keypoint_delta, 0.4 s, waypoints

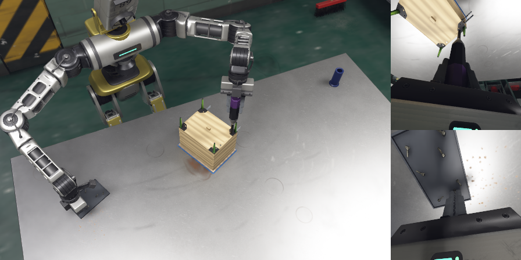R -466 1373 576, 0 100 0, 69 1 -72, 2. L 133 1073 835, -3 95 -31, 99 0 -12, 34. Base. Camera 2148, -1 82 57, 100 1 0

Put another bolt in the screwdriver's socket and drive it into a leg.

R500501500503500497497500503 L500504500490500501510500499 B500500500
